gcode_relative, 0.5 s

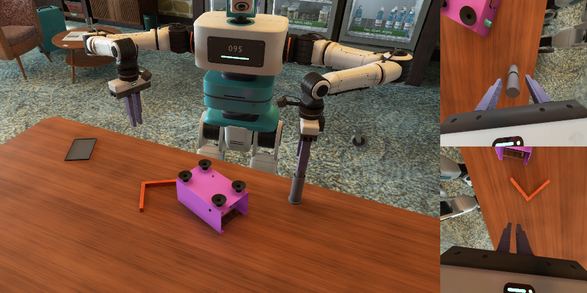R 372 -300 215, 0 0 -100, 87 -49 0, 13. L 397 274 175, 0 0 -100, -100 -9 0, 66. Base. Camera 1279 227 837, -79 -19 -59, -24 97 0

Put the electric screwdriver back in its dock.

T2 G91 G1 X0.7 Y1.2 Z80.5
